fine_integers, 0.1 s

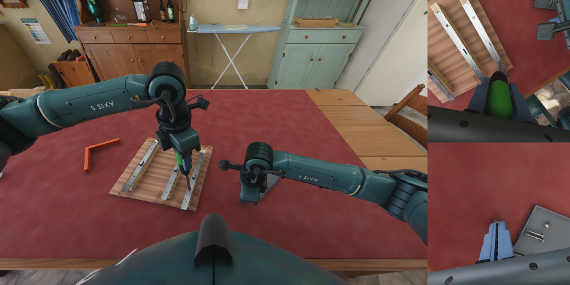R 367 -101 21, 2 3 -100, 98 -19 2, 2. L 384 79 192, -1 0 -100, -80 -60 1, 31. Base. Head 0 45. Camera 111 0 532, 71 0 -71, 0 -100 0
36737,-10104,2076,-24168,-19948,-528,183,38422,7926,19201,28042,-14012,-48,3056,0,0,0,4,7838

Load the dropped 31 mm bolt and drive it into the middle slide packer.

36780,-9831,3870,-23308,-19583,-1566,0,38475,7811,20550,28131,-13827,-50,15,-8,-1,-1,29,7836
